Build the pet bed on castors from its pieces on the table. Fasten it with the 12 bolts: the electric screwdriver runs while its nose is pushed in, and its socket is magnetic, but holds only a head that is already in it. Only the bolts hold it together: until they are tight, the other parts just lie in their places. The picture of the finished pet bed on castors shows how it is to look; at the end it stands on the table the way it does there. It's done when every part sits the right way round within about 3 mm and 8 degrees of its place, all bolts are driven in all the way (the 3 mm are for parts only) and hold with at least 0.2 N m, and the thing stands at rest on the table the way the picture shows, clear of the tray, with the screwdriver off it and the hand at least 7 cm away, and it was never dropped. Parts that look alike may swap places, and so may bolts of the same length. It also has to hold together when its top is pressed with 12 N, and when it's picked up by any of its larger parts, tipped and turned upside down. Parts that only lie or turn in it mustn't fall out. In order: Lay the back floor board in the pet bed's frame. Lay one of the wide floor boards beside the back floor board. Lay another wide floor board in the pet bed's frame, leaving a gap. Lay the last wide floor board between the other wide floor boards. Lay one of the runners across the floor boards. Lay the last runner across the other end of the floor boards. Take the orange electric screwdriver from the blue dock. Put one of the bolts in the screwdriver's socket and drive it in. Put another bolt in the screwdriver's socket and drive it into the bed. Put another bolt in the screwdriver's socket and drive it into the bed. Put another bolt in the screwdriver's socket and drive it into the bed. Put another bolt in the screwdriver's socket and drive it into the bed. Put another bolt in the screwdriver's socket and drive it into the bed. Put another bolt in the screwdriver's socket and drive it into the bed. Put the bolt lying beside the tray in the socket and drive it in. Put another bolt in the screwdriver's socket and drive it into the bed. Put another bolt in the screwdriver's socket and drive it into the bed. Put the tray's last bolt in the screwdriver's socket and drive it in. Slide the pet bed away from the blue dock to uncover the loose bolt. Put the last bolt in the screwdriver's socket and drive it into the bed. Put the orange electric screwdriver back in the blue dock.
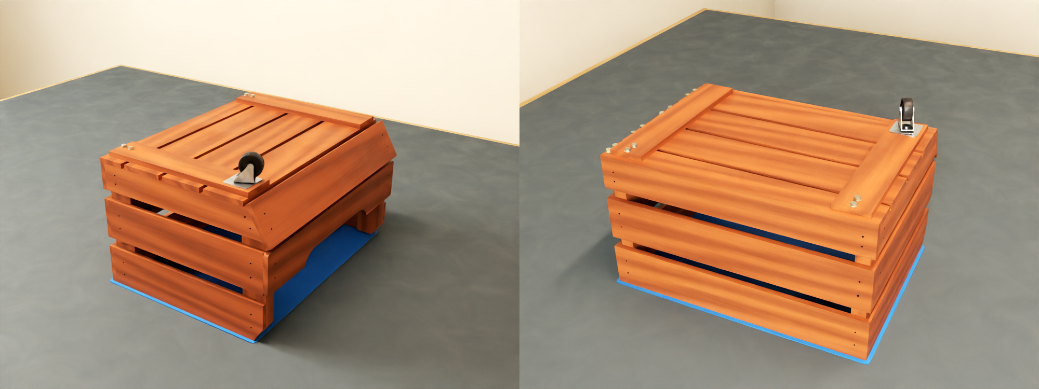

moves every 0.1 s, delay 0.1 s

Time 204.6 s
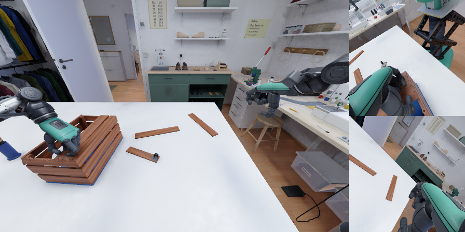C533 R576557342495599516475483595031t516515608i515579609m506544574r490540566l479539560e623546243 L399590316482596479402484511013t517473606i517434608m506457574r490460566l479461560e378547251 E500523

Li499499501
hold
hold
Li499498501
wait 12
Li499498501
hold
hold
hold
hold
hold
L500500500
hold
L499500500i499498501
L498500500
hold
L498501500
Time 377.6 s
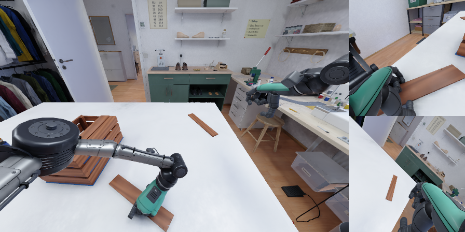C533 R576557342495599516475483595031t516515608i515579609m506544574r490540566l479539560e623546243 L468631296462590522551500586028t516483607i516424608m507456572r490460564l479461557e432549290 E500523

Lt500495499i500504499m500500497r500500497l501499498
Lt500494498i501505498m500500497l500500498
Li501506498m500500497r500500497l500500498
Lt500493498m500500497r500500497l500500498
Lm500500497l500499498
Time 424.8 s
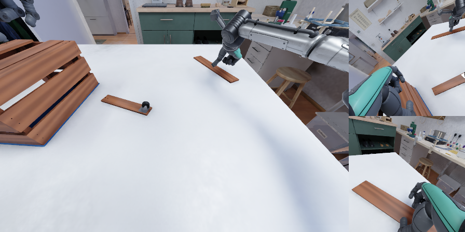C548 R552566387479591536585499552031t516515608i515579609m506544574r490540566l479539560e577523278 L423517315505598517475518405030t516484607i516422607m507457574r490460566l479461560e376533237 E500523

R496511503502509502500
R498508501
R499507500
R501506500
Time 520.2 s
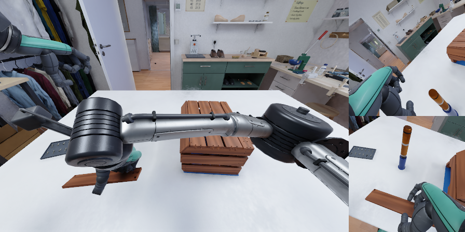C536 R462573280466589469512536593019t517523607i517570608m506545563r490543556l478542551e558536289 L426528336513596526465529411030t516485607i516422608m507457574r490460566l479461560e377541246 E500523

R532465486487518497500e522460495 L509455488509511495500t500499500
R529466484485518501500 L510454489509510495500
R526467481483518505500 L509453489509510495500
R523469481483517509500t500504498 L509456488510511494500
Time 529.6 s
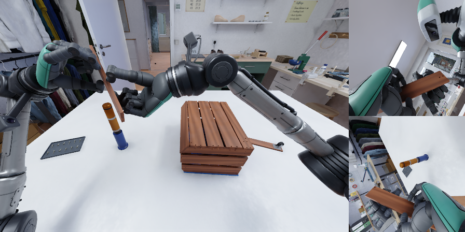C536 R464526303405478479471586541019t518523607i517570608m506545563r490543556l478542551e586558279 L461521310594525523468587536019t517478606i517430608m507457571r490460563l479461557e408589255 E500523

Lm500500497r500500497
Rt499504498 Lm500500497r500500497l500500498
Lm500500497r500500497l500500498
Lm500500497l500500498
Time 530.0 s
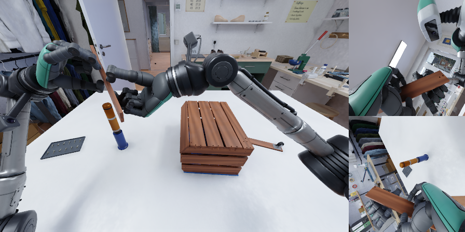C536 R464526303405478479471586541019t518523607i517570608m506545563r490543556l478542551e586558279 L461521310594525523468587536019t516478607i517430608m507457568r490460560l479460554e408589255 E500523

Lm500500497r500499497l500499498
Lm500500497l500499498
Rt499503499i501495499 Lm500499498
Rt499501500i500498500 Lr499499499l500499499
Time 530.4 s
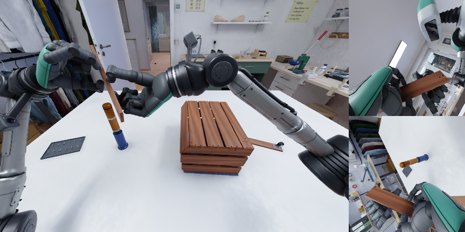C536 R464526303405478479471586541019t518523607i517570608m506545563r490543556l478542551e586558279 L461521310594525523468587536019t516478607i517430608m507457564r490459557l479459552e408589255 E500523

Rt500499500i500501500 Lm500499499
Rt500498500 Lm500499499r499499499
Rt500497500i500503500 Lr500498499
Rt500497500i500503500
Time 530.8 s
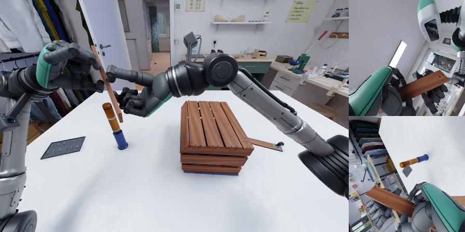C536 R464526303405478479471586541021t517522607i517571608m506545563r490543556l478542551e586558279 L461522310594525523468587536020t517478607i517430608m507455563r490458556l478459551e408589255 E500523

Rt499496500i499505500m500500502r500499501l500499501
Rm500499506r500500503l500499504
Rm500498507r500499505l500499503
Rm500499507r500497505l501499506
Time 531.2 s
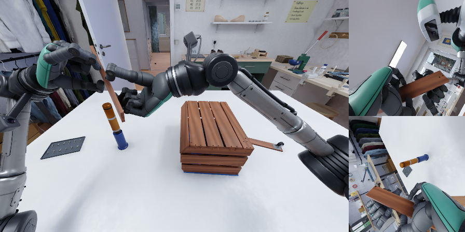C536 R464526303405478478471586541027t517518607i516576608m506544566r490543558l478541553e586558279 L461522310594525523468587536020t517478607i517430608m507455563r490457556l478459551e408589255 E500523

Rm500500506r500498505
R501500500r500500503
Rr500501503l500500502
R501500501m500500501r500500502
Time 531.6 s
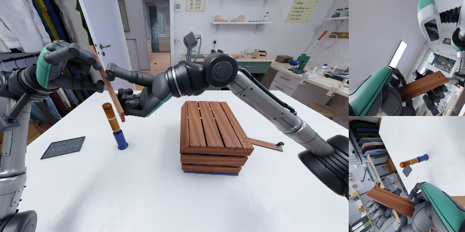C536 R464526303405478478471586541027t516517607i516576608m506543573r490541563l479540558e586558279 L461522310594525523468587536020t517478607i517430608m507455563r490457556l478459551e408589255 E500523

R502500502
R506500504r500499501l500499501
R510499507
R515499512
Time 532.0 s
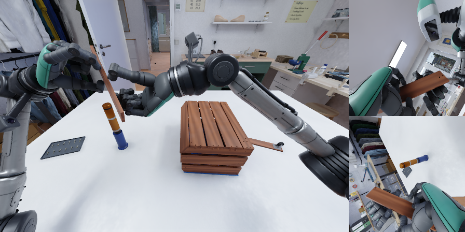C536 R466526305405478478471586541027t516517607i516576608m506543574r490540565l479539560e587558278 L461522310594525523468587536020t517478607i517430608m507455563r490457556l478459551e408589255 E500523

R517500514
R515501512
R510500508
R504500504
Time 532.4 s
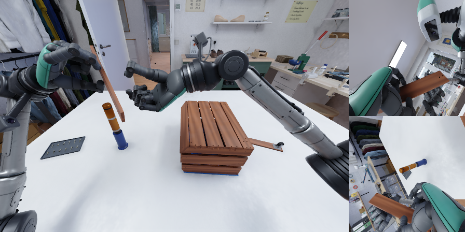C536 R472526310405478478471586541027t516517607i516576608m506543574r490540566l478539560e589559276 L461522310594525523468587536020t517478607i517430608m507455563r490457556l478459551e408589255 E500523

hold
R500500500
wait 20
Lt500495498
hold
hold
hold
hold
hold
hold
hold
hold
hold
hold
hold
hold
hold
hold
hold
R504500502503500499500 L505501499497501502500
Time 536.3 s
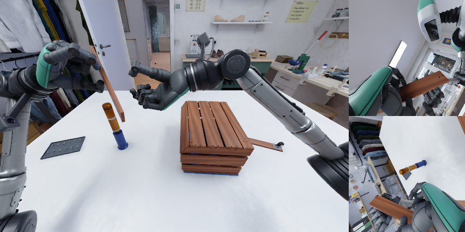C536 R473526310405478478471586541027t516517607i516576608m506543574r490540566l478539560e590560276 L461522310594525523468587536020t517478607i517430608m507455563r490457556l478459551e408589255 E500523

R509502506508500497500 L512502498494502505500
R518504512515500495500 L522504498489504509500
R525506516520501493500 L531507498484506512500
R529507518523501491500 L537509497481506515500
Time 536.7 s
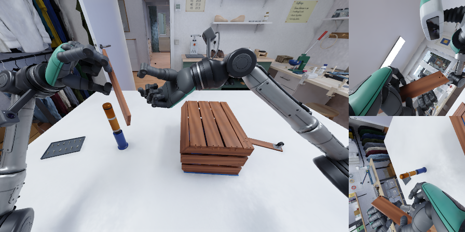C536 R479528315404489476476578557027t516517607i516576608m506543574r490540566l478539560e594559274 L469524309591539513459588525020t517478607i517430608m507455562r490457556l478459551e406586257 E500523

R531508519525500490500 L539510497480505516500
R533509519525500489500 L539510496480503517500
R535510519524500487500 L539511496479501517500
R536511518524499485500 L538511494480500518500e495476515
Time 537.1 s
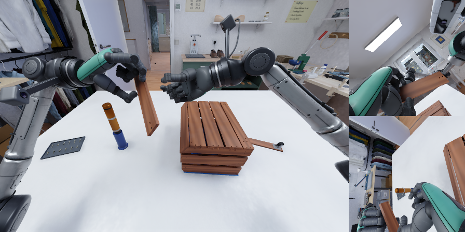C536 R493533323404513476487556582027t516517607i516576608m506543574r490540566l478539560e601557269 L485529307579560493440580503020t517478607i517430608m507455562r490457556l478459551e404578263 E500523

R537511518524499485500 L536511494480498518500
R538512516522499484500 L534512494481496518500t500495497
R540513514521499482500e518490484 L534513494482494518500
R541513513520498481500 L533513494483491519500i501506498
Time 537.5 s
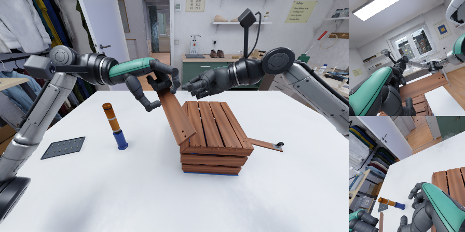C536 R509539330411542483495529596027t516517607i516576608m506543574r490540566l478539560e608555263 L499536304562575477421559480020t517477607i517430608m507455562r490457556l478459551e404568270 E500523

R542512513519498480500 L532513494484489519500t500496498
R543512512518498479500 L531514495485487518500
R544511511516497479500 L530515496486485517500
R545512509514496478500 L528516497488483516500i501507497
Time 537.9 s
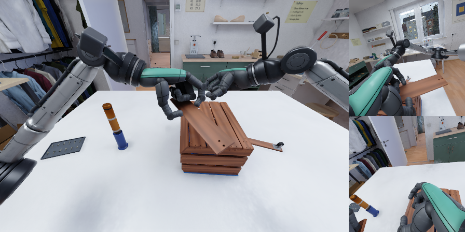C536 R528546336428569494496504600027t516517607i516576608m506543574r490540566l478539560e614552256 L512542302546583468415530456020t517477606i517430609m507455562r490457556l478459551e408559276 E500523

R545511507513496478500 L526516498489482516500
R546510505513497477500 L525516500491480515500
R546509504512497477500 L523517501493478513500
R547507503510496477500 L520517503495477511500
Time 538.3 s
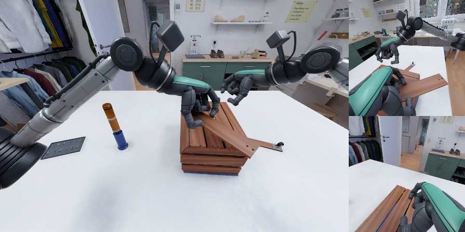C536 R549551339454589506490488599027t516517607i516576608m506543574r490540566l478539560e619549249 L522550302536587467428504431020t517477606i517430609m507455562r490457556l478459551e415551282 E500523

R546506501507495476500 L518516505497477510500
R545505499506495476500 L515515507498476508500
R543505498506496478500 L514514509500475507500
R534504499505497483500 L511513510502474505500e516487507
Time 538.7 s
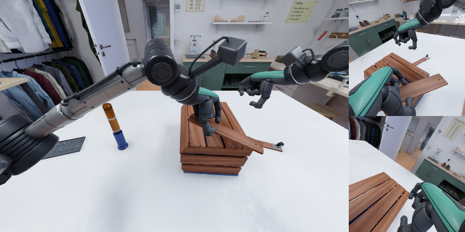C536 R569554339484598513478483596027t516517607i516576608m506543574r490540566l478539560e622545243 L528557305535590476455494411020t517477606i517430609m507455562r490457556l478459551e422546285 E500523

R522502499503498488500e504493491 L509512512504474503500
R511501500 L507513512505477501500
L506514511505481500500
L503518506503488500500t499496498
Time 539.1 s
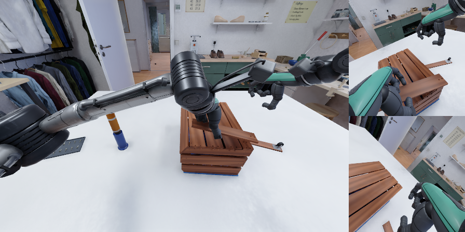C536 R575555339495599516475483595027t516517607i516576608m506543574r490540566l478539560e623544240 L532563311538592494487499401020t517477606i517430609m507455562r490457556l478459551e428544287 E500523

L501518503502494500500
R499500500500500499500 L500515501
L500510500
L500505499
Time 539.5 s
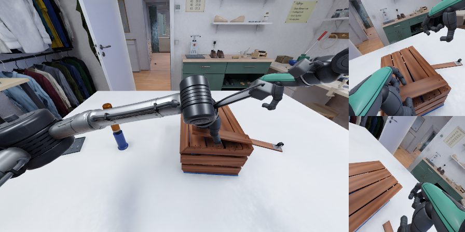C536 R575555339495599516474484595027t516517607i516576608m506543574r490540566l478539560e623544241 L532569312538592497492500400020t517477606i517430609m507455562r490457556l478459551e428546287 E500523

R500499499
hold
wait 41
L500500500
L499501500500500499500t500497499
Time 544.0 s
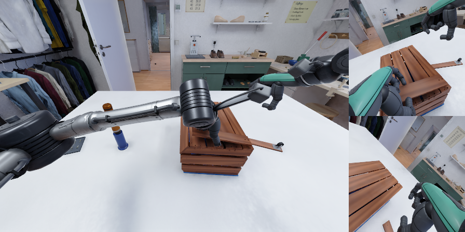C536 R575555339495599516474484595027t516517607i516576608m506543574r490540566l478539560e623544241 L532569312538592497492500400020t517477606i517430609m507455562r490457556l478459551e428547287 E500523

L499503500500499497500
L499506500500499495500
L499508500500500494500i501507497
L499508500500500494500
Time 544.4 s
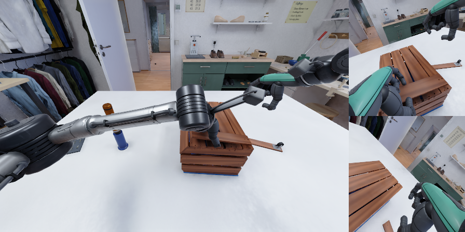C536 R575555339495599516474484595027t516517607i516576608m506543574r490540566l478539560e623544241 L532572312544590498493501400020t517477607i517430608m507455562r490457556l478459551e426550286 E500523

L499507500500499494500t499496498
L499505500500499496500
L500504500500500497500
L500503499
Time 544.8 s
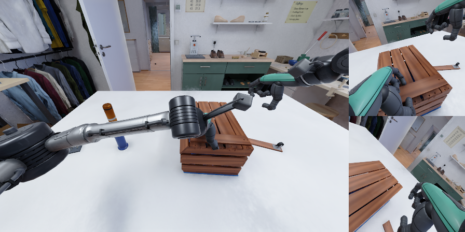C536 R575555339495599516474484595027t516517607i516576608m506543574r490540566l478539560e623544241 L532574312549587498494501400020t516477607i517430608m507455562r490457556l478459551e423553285 E500523

L500503499t500496498
L500502500
L500502500
L500502500
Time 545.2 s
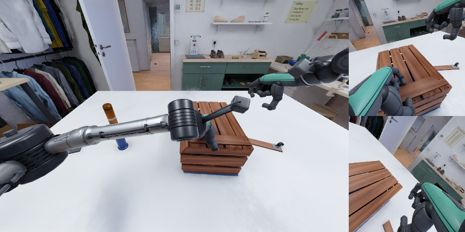C536 R575555339495599516474484595027t516517607i516576608m506543574r490540566l478539560e623544241 L532575312550587498493501400020t517477607i517430608m507455562r490457556l478459551e423554285 E500523

L500503500t500498499i501504498
Lt500499500i500501500
Lt500501500i500499500
Lt499502500i499498500
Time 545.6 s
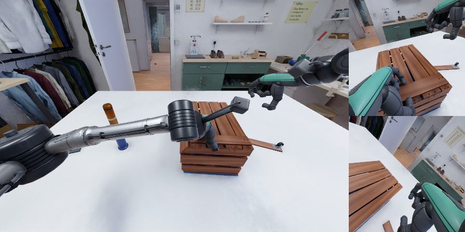C536 R575555339495599516474484595027t516517607i516576608m506543574r490540566l478539560e623544241 L532575312550587498493501400020t517477607i517430608m507455562r490457556l478459551e423554284 E500523

hold
L500500499i500499500
hold
L500500498
L500500498t500499500
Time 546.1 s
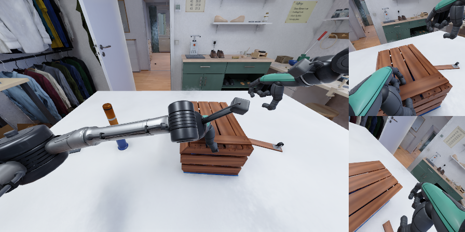C536 R575555339495599516474484595027t516517607i516576608m506543574r490540566l478539560e623544241 L532576312550587498494501400023t516479607i517428608m507455562r490457556l478459551e423554284 E500523

L499500498
hold
hold
Li500499500m500501502r500501502l500501501
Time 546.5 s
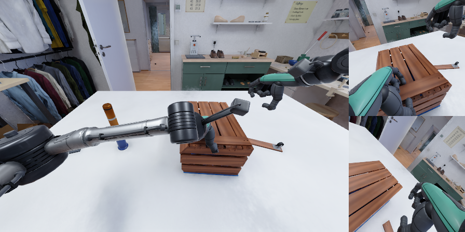C536 R575555339495599516474484595027t516517607i516576608m506543574r490540566l478539560e623544241 L532576311550587498494501400022t516479607i517428608m507455562r490456556l478459551e423554284 E500523

L500499501r500501501
L501499502r500501501
L501500503m500500503r500501502l501500502
Lm500500503r500501503l501500503e500496502
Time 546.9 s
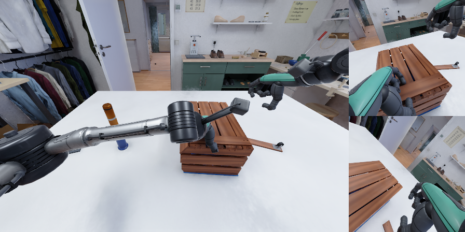C536 R575555339495599516474484595027t516517607i516576608m506543574r490540566l478539560e623544241 L532576312550587498493501400022t516478607i517427608m507456564r490458557l478460552e423554284 E500523

L500500501m500500504r500501504l501501504
Lm500500504r500500502
L500499499r500500502
L500500498t500502500i499498500m500500503r500501502l500500501
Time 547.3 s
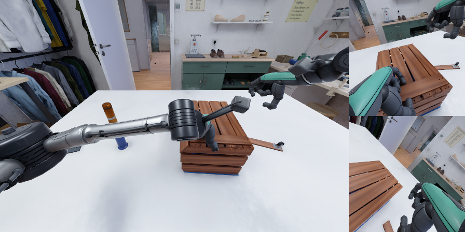C536 R575554339495599516474484595027t516517607i516576608m506543574r490540566l478539560e623544240 L532575312550587498493501400022t516479607i517427608m507456569r490459561l478461556e423553285 E500523

Lm500500503r500501503l500500502
L499499499r500501503
L499498500500500501500m500500502r500500503l501500502
L500496500
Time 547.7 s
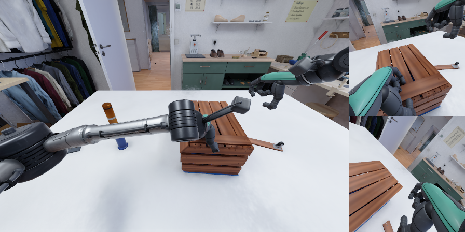C536 R575554339495599516474484595027t516517607i516576608m506543574r490540566l478539560e623544240 L532575311550587498493501400025t516480607i516426608m507456573r490460564l478461558e423553285 E500523

L501493500500500503500m500500501
L499489499500500506500l500500501
L495484499501500509500
L488481500501499510500
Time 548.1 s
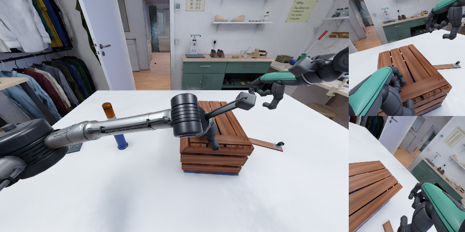C536 R575554339495599516474484595027t516517607i516576608m506543574r490540566l479539560e623544240 L532572311544590498493501400025t516481607i516425608m507456574r490460566l479461559e425548286 E500523

L480480501501500511500
L474481502501500511500
L472482502501500511500
L475485502500500510500
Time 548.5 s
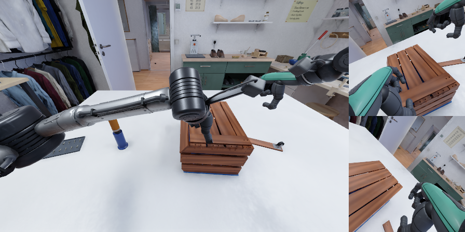C536 R575554339495599516474484595027t516517607i516576608m506543574r490540566l479539560e623544240 L522564312530595500494502400025t516481607i516425608m507456574r490460566l479461560e423541286 E500523

L482489501500500507500
L489493501500500505500e495490498
L495497500
hold
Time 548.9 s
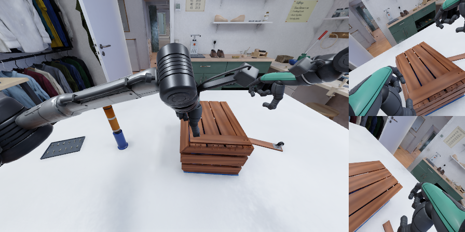C536 R575555339495599516474484595027t516517607i516576608m506543574r490540566l479539560e623544240 L515560313521598500494501400025t516481607i516425608m507456574r490460566l479461560e421538285 E500523

hold
L500499500
hold
hold
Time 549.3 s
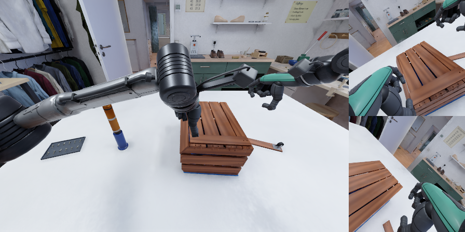C536 R575555339495599516474484595027t516517607i516576608m506543574r490540566l479539560e623544240 L515561313521598500494501400025t516481607i516425608m507456574r490460566l479461560e421538285 E500523

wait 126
R500500500 L499500500
R503503504 L494499501
R506506509499501501500 L487497503501500501500
R510513518498503501500 L475495506502501501500
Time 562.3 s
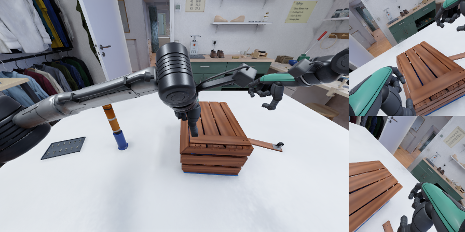C536 R576556340495599516474484595027t516517607i516576608m506543574r490540566l479539560e623544241 L513560313520598500494501400025t516481607i516425608m507456574r490460566l479461560e419538285 E500523

R515518525497504501500 L464493509502502502500
R519523528497505500500 L457493512502503502500
R522526527497505500500 L455492513502503503500
R525529521497506501500 L454492512503503503500e464498477
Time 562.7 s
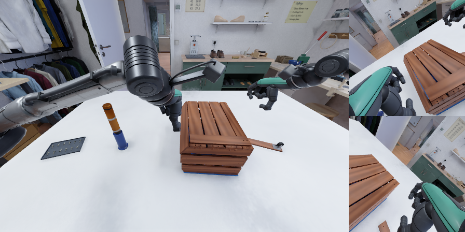C536 R583564350495599511480488597027t516517607i516576608m506543574r490540566l479539560e620548248 L498558318518598503490505401025t516481607i516425608m507456574r490460566l479461560e405539278 E500523

R527531514496507501500 L453491512503502503500
R528533505496507501500e501503497 L454491512503502503500
R528532499496507501500 L454490512503502503500
R527530489497507501500 L455491512503503503500
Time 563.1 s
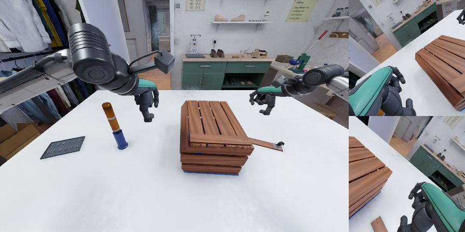C536 R594577355494600506490494599027t516517607i516576608m506543574r490540566l479539560e620550247 L479554323514599507487508401025t516481607i516425608m507456574r490460566l479461560e391538267 E500523

R524530481496506500500 L455492513502503503500
R523526475497505500500 L454491513502502502500
R521523474497505501500 L454491512503502502500
R515517478497504501500 L453491512503502503500
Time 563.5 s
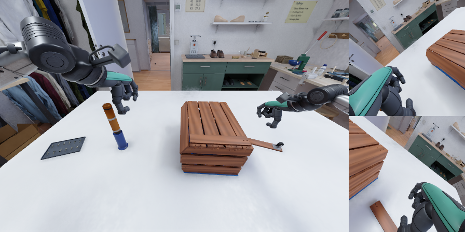C536 R604589347493600501498498600027t516517607i516576608m506543574r490540566l479539560e624548237 L460551328511599510483511402025t516481607i516425608m507456574r490460566l479461560e382539256 E500523

R509510485 L454491512503502503500
R505505493 L453491513503502503500
L453491513503503503500
L455491512503503502500
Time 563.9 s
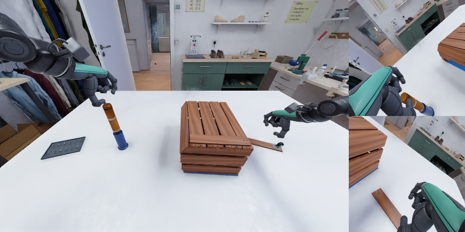C536 R608593341492600500501501600027t516517607i516576608m506543574r490540566l479539560e625547234 L440547334507599514479515403025t516481607i516425608m507456574r490460566l479461560e377538247 E500523

L458492511502502502500
L467494509502501502500
L478496506
L489498503501500501500
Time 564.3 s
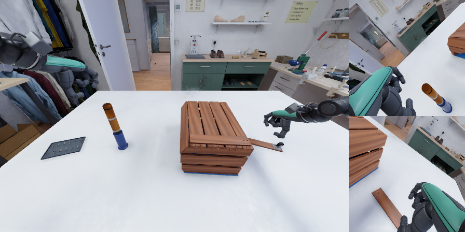C536 R608593342492600499501501600027t516517607i516576608m506543574r490540566l479539560e625547234 L424544338505599517475517405025t516481607i516425608m507456574r490460566l479461560e376538243 E500523

R500500499
L500500500
hold
hold
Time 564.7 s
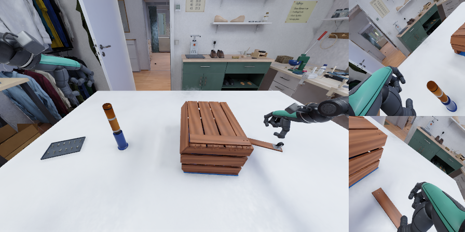C536 R608593341492600499501501600027t516517607i516576608m506543574r490540566l479539560e625547233 L422544339504598517475518405025t516481607i516425608m507456574r490460566l479461560e375538242 E500523

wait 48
R500500500500501500500
R500504500500503501500
R500510500500505503500
R500521501501510506500
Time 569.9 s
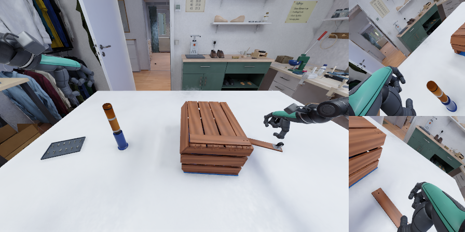C536 R608595341490600500505501600027t516517607i516576608m506543574r490540566l479539560e625547233 L422544339504598517475518405025t516481607i516425608m507456574r490460566l479461560e375538242 E500523

R500530501502515509500
R500535500502518510500
R500534499502518510500
R499529500502514508500
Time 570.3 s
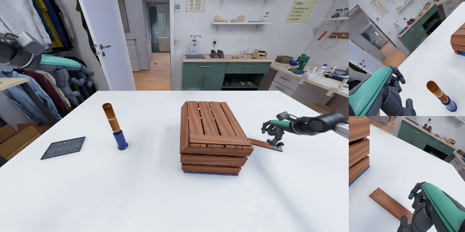C536 R607609342478597506528501596027t516517607i516576608m506543574r490540566l479539560e625549232 L422544339504598517475518405025t516481607i516425608m507456574r490460566l479461560e375538242 E500523

R499521500502509505500
R500513500
R500508500500501501500
R500506500
